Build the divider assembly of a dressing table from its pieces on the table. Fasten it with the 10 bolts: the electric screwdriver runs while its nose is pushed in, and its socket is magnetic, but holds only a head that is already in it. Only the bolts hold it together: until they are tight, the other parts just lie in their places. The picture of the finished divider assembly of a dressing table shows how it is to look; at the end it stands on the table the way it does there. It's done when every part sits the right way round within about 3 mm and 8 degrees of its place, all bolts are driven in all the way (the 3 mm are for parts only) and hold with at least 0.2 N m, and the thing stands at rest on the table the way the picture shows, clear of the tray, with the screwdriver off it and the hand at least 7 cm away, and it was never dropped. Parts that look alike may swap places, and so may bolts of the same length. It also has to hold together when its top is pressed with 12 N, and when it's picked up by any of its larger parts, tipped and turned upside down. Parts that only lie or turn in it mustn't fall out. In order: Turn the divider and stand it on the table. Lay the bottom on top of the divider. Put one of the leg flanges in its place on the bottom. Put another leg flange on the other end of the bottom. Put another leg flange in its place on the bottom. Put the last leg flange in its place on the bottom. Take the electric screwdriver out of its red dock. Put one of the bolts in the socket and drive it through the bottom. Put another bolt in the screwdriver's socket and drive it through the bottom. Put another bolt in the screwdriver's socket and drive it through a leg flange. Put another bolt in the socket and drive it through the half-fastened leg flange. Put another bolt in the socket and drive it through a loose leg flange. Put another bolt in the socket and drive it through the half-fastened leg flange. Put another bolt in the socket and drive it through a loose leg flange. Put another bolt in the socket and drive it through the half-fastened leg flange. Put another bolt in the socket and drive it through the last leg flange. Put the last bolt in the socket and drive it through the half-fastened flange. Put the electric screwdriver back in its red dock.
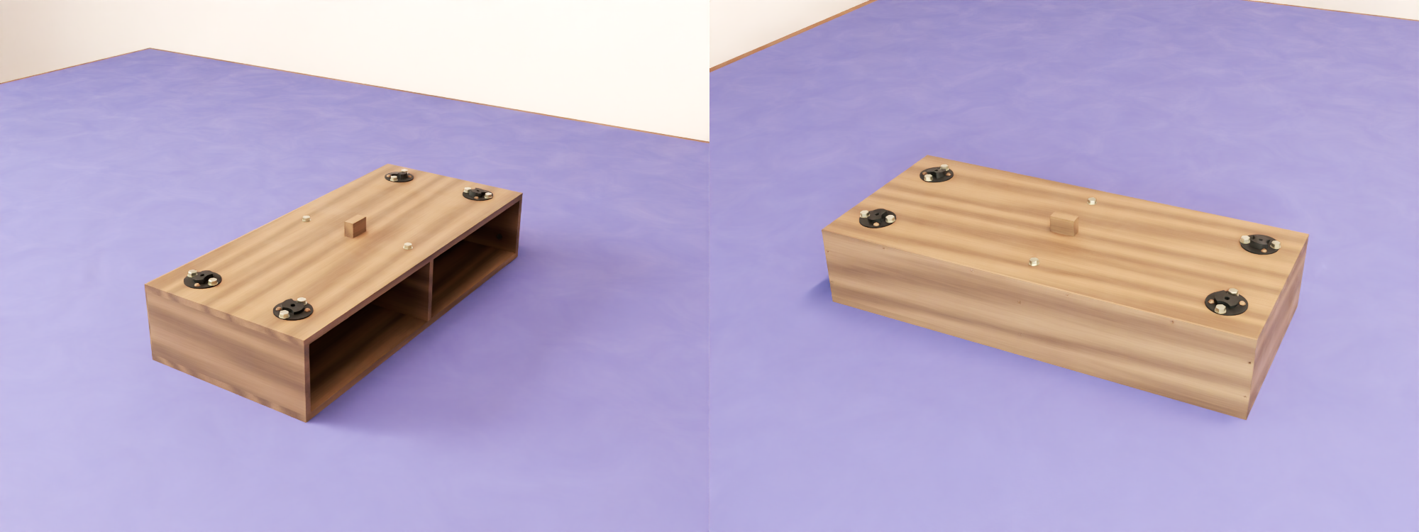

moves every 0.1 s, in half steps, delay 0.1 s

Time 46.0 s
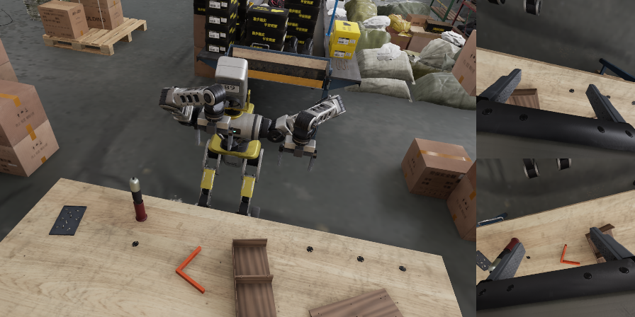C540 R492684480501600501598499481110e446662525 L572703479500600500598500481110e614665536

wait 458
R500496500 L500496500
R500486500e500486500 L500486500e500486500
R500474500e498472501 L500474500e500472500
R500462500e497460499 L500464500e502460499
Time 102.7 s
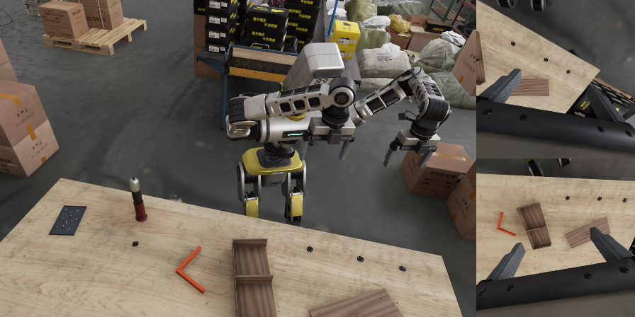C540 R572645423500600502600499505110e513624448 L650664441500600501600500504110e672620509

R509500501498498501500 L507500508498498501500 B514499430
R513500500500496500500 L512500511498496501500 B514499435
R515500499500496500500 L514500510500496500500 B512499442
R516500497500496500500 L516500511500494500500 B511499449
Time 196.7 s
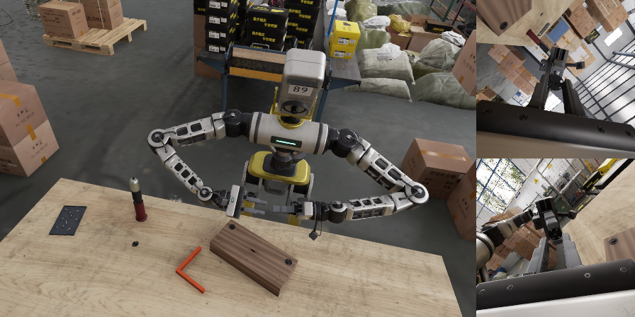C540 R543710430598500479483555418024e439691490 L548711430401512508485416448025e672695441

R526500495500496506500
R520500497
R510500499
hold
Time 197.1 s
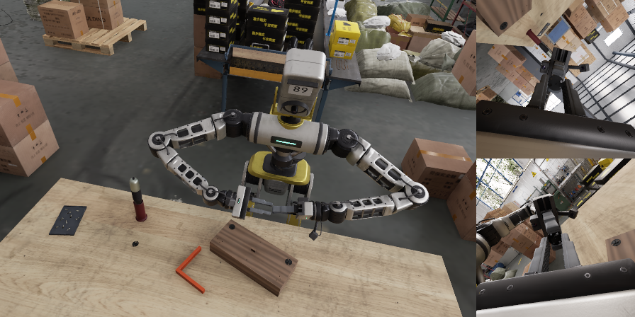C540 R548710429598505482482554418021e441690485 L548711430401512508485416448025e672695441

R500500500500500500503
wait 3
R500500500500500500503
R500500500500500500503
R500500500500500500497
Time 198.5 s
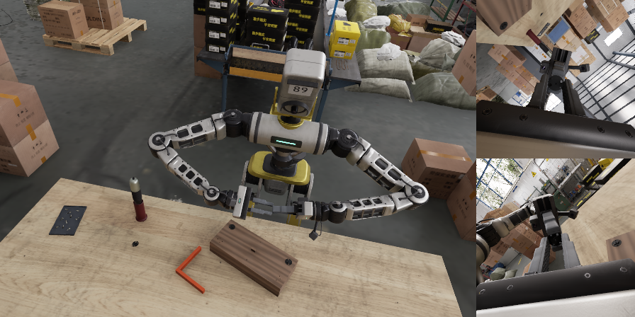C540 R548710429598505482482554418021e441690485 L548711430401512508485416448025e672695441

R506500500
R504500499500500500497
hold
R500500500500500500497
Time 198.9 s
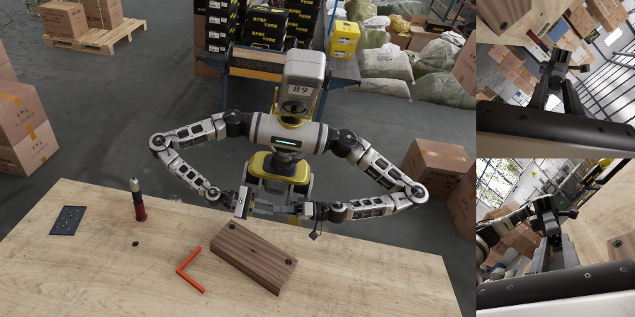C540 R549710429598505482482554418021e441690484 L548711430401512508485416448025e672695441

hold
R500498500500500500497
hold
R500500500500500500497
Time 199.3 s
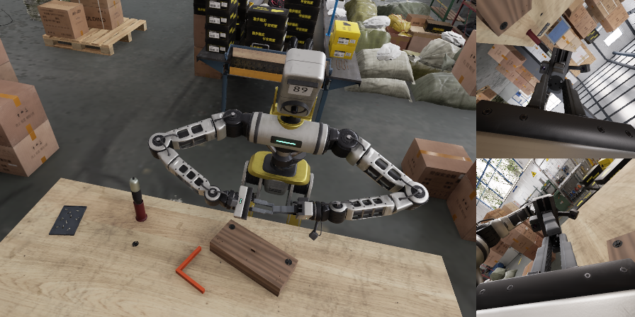C540 R549710429598505482482554418015e441690484 L548710430401512508485416448025e672695441

hold
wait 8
L500500500500500500509
hold
hold
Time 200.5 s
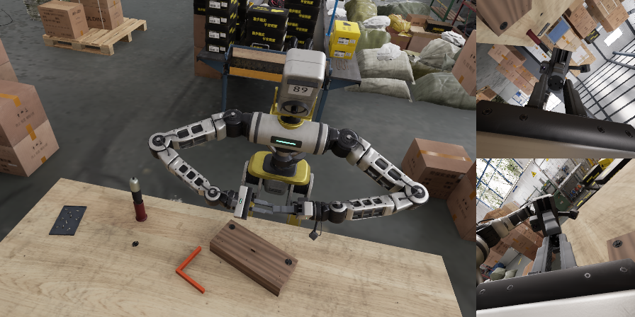C540 R549710429598505482482554418014e441690484 L548711430401512508485416448034e672695441

hold
R498500501 L502500499
R482500502501500502500 L516498499
R463504504503500508500 L535496497e524488528
R453516503508500523500 L550494498
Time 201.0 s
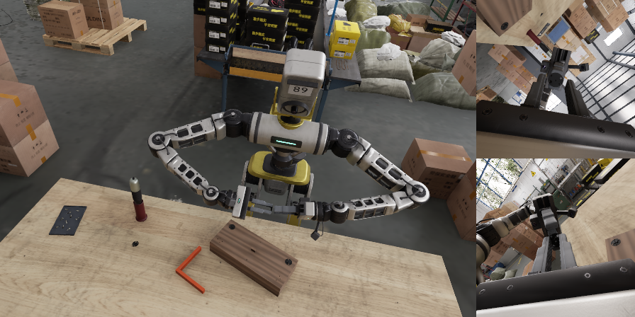C540 R547711430598506482482554418014e441690485 L551710429401512508485416448034e674695442

R449532498518500540500 L556494498
R447542494522502552500 L549496496
R447546493524506557500 L537496496
R447546493524508559500 L518498498
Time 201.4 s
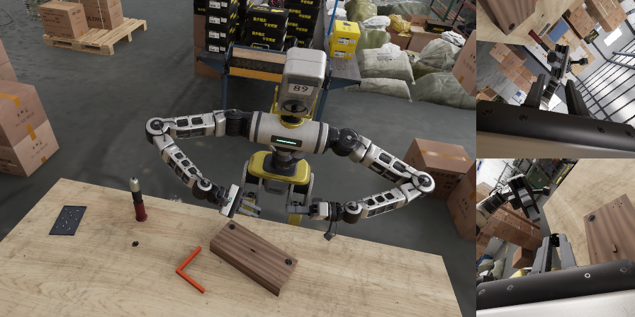C540 R536718429591538484464555425014e439676489 L562709429401512508485416448034e681691451

R446546491524508559500e521422474
R444546489522508560500e523440469
R442544490520510561500e525454466
R441542493520512561500e527466461
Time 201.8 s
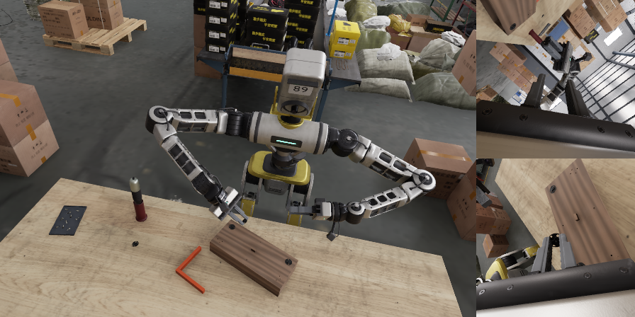C540 R524728427565575489437545437014e442661484 L563709429401512508485416448034e682691453

R441540493519514561500e527478455 L500500500
R440536491517514562500e528490452
R441538495514514561500e529502448
R450548496511512551500e528516451
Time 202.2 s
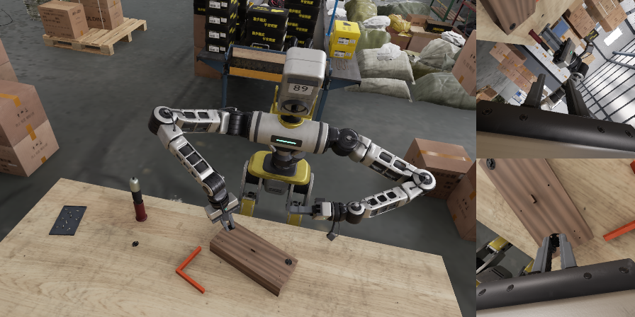C540 R510736426524597496416518448014e448656475 L563709429401512508485416448034e682690453

R463554496508508537500
R478552499505504521500e517524469
R494538500e501532485
R501520502
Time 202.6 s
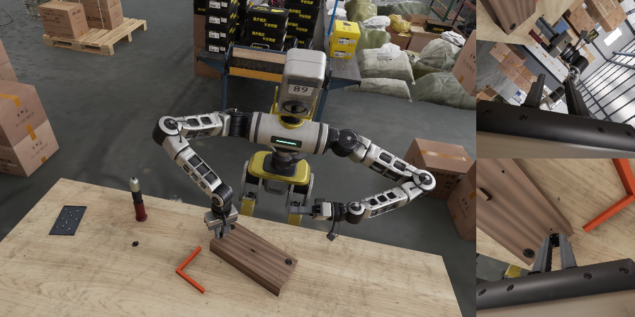C540 R503747425500600500412500453014e453659466 L563709429401512508485416447034e682691453

L500500500
hold
hold
R500500500
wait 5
R500504500
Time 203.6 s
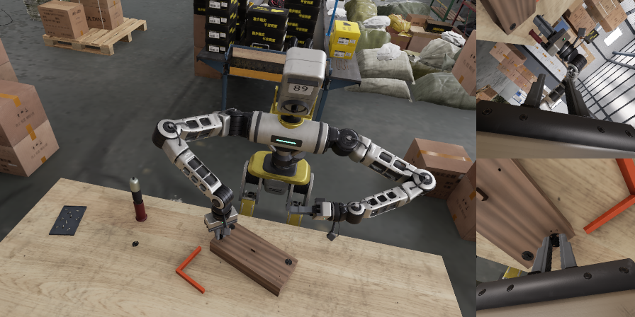C540 R504748425500600500412500453014e452662466 L563709429401512508485416448034e682690453

R501514502499502498500
R502524506497504497500
R502526506497504499500
R501522502
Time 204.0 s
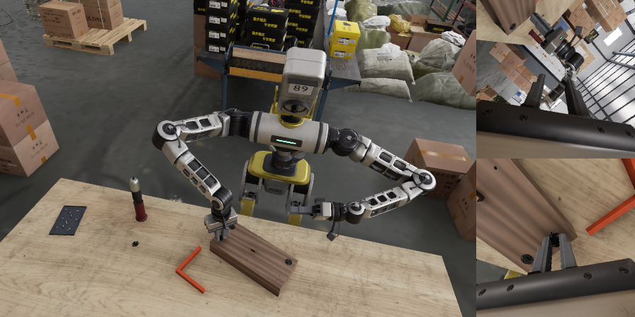C540 R504752426501600499411501455014e452664466 L563709429401512508485416448034e682690453

R499514498
R498508501
R500504500
hold
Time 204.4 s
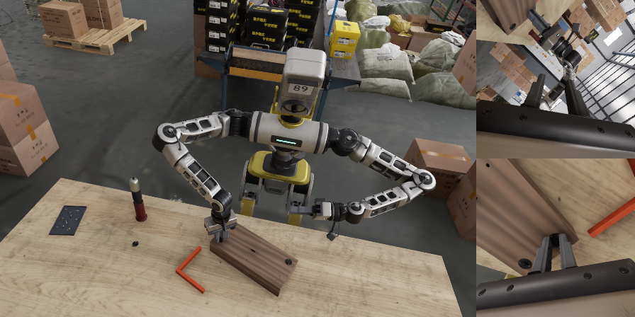C540 R504755426501600499411501455014e452665465 L563709429401512508485416448034e682690453

hold
hold
R500500500500500500508
hold
hold
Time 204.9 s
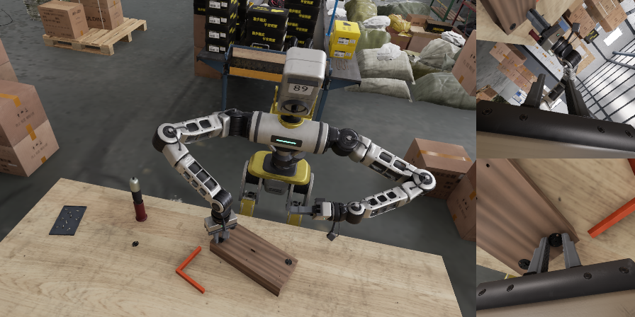C540 R504755426501600499411501455022e452666465 L563709429401512508485416448034e682690453

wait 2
R500490500
R501476502
R501466502
R500462500
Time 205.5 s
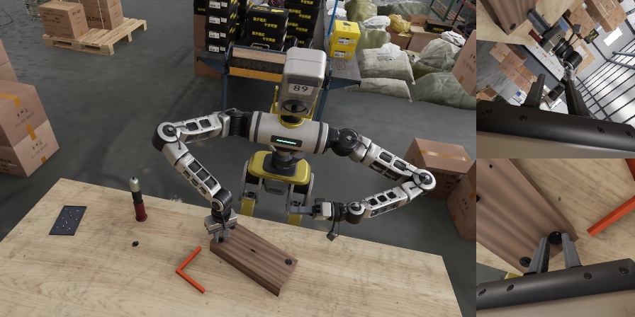C540 R504753426501600499411501455022e452664466 L563709429401512508485416448034e682690453

R500466500
R500476500
R500486500
hold
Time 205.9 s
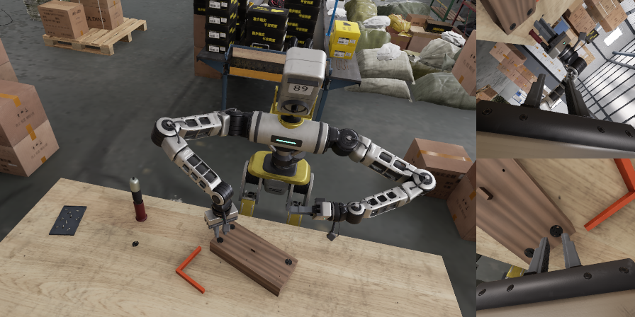C540 R504746426501600499411501455022e451662468 L563709429401512508485416448034e682690453

hold
hold
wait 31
R500498500
R498486501 L500500500490502495500
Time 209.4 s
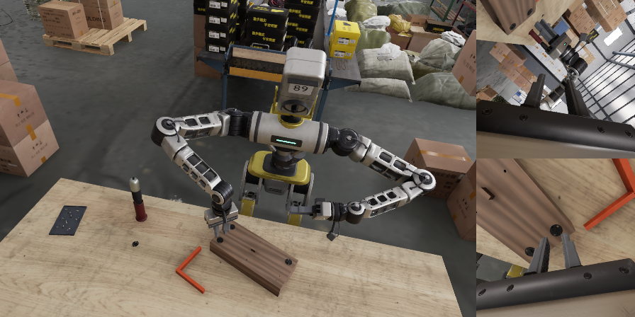C540 R504745426501600499411501455022e451661468 L563709429401512508485416448034e682690453

R494470502 L502498499477504487500
R484454510 L502498499464508481500
R476442517 L502496499454510475500
R467436522503500501500 L500496500448514471500
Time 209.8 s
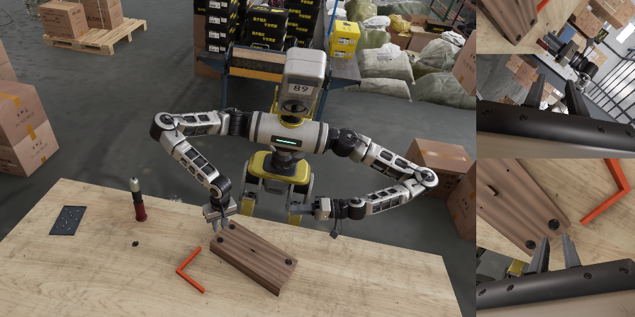C540 R501737428501600499411501455022e449659471 L563709428403525509474410466034e682687452

R464434525 L502496499447518467500
R468438524e482480548 L504496501447524467500
R472448518 L506496498447526469500
R479462513503500501500 L506496498449530469500
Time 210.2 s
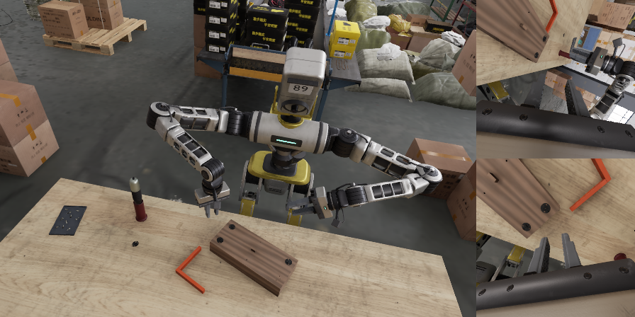C540 R494723432501600499411500455022e444655482 L564708429414550508451413509034e680680448

R486476509 L504494499453532467500
R493488504 L506494498455536467500
L506494500458538468500
L506492500462542469500
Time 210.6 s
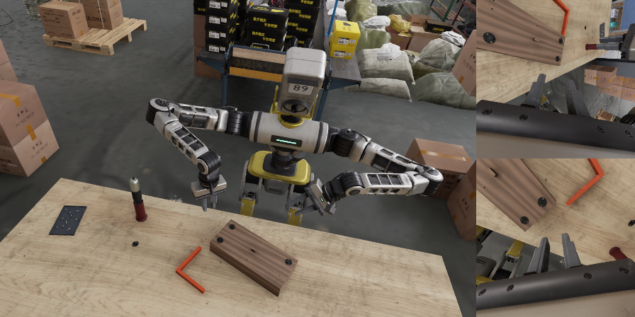C540 R492719434501600500411501455022e443654486 L566706428431572506440438550034e675675440

L506492500464544468500e456462462
L508492499466546467500
L508492499470546466500
L508492499473548465500
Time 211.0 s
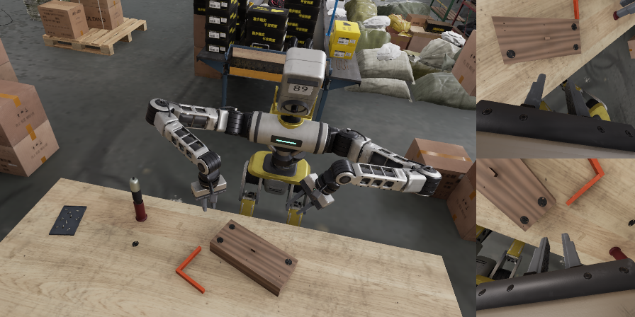C540 R492719434501600500411501455022e443654486 L567705428452588504451469582034e666668432

L508492499476550466500
L508490499480552467500
L508490499484552465500
L508490499489550468500
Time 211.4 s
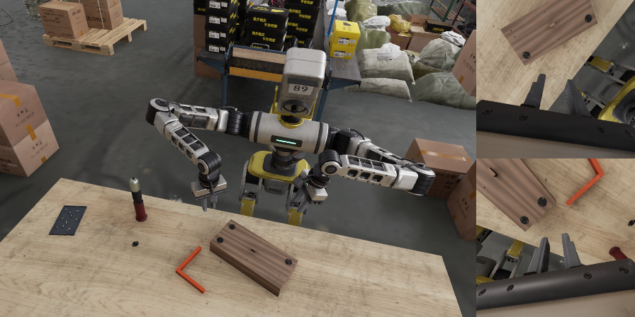C540 R492719434500600500411500455022e443654486 L569702427478597502482494598034e654661425

L506490500492544471500e451472487
L506492500495534479500
L504496501497524484500
L504498499499512492500
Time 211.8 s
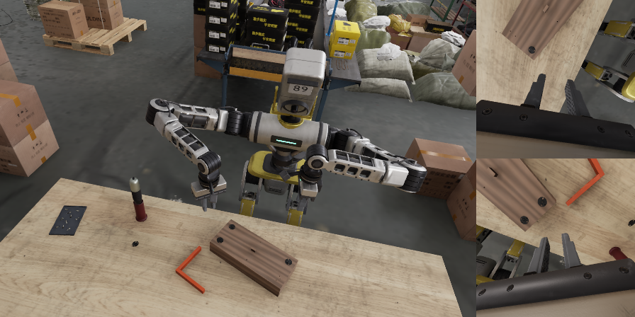C540 R492719434500600500411501455022e443654486 L571701427497600500511500599034e644655422

hold
L500500500
hold
hold
B500500498
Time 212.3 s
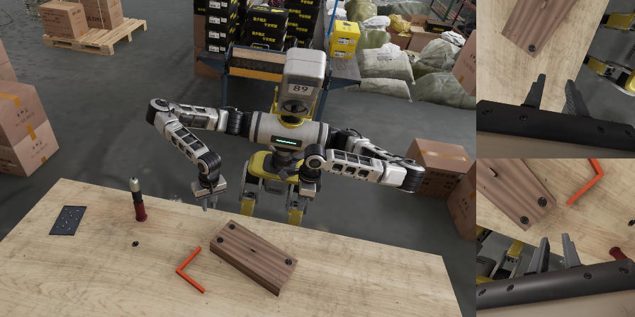C540 R492719434501600500411501455022e443654486 L571700427500600500515500599034e642655422

R497500503 L496500501500502500500 B498500493
R491500510500504500500 L490500501 B497500485
R486498515500506500500 L484500501500504500500 B495500477
R482500517500506500500 L481500500500506500500 B494500470
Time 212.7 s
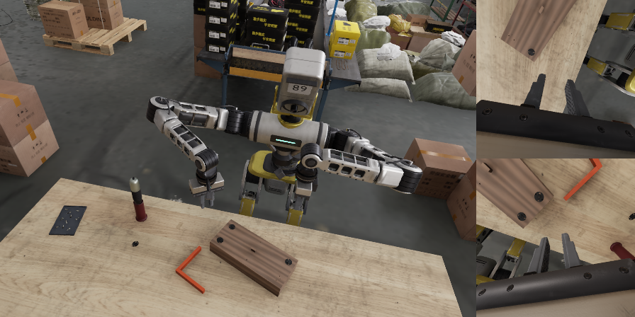C540 R489719439500600500409500460022e442655491 L567700428499600500519500598034e639655420

R483500518500506500500 L481500500500508500500 B492500463
R484500520500506500500 L482500502500508500500 B491501457
R486500520500506500500 L482500502498506501500 B489501451
R487500519500506500500 L482500502498504501500 B488501445
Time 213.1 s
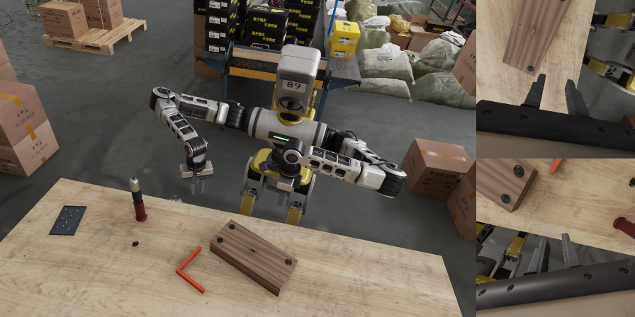C540 R478719456501600500403501475022e440657513 L554701433500600501535499594034e625654416

R487500519500506500500 L482500504500506500500 B487500439
R489500518500506500500 L483500506500506500500 B486500434
R491500518500506500500 L485500507500504500500 B485501429
R495500516 L489498506500504500500 B485502425
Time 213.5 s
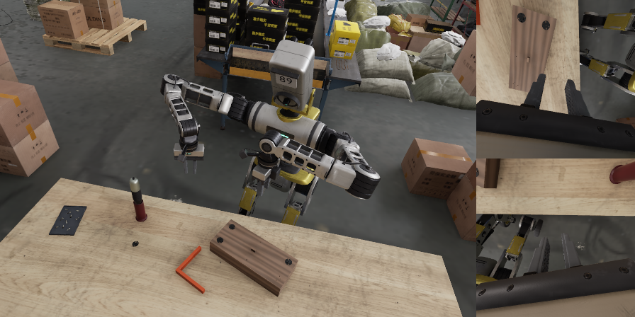C540 R469719484501600500400501498022e443659547 L537701444500600500556500583034e604654412

R498500513501504502500 L491500505500504500500 B484501423
R498500511 L491500505500504500500 B483501420
R498500511500502500500 L493500504 B483501418
R499498509500502500500 L495500504500502500500 B483502417
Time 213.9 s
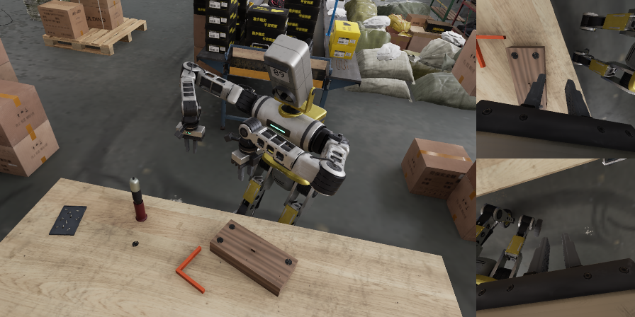C540 R467719518500600500403500524022e458661585 L522700461500600500576500565034e579654414

R499498504 B482502417
R501500502 L499500503 B482501417
R501500504 B483501417
R500500500 B483501418
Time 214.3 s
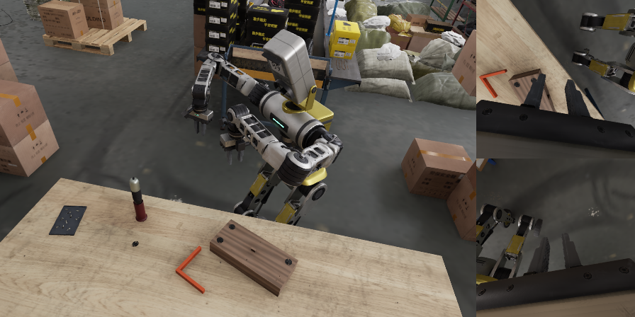C540 R474719551500600500413500549022e483662618 L512700482500600500590499544034e556654422

R499500496 L501500496 B483501421
R500500494 L504500494 B484501424
R497500491500498500500 L504500492500498500500 B485501427
R496500487500496500500 L503500491500496500500 B486501431
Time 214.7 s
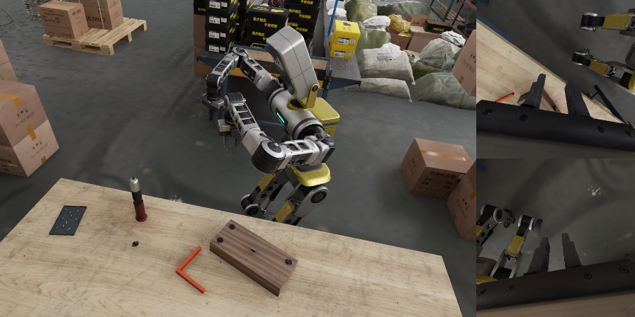C540 R488719578500600500427500568022e513662642 L509700502500600500598500521034e537654434

R496500487 L505500490 B487501436
R494500487500496500500 L504500488501496502500 B488501442
R491500486 L504500486 B489501447
R490500484499496498500 L504500486500496500500 B490500453
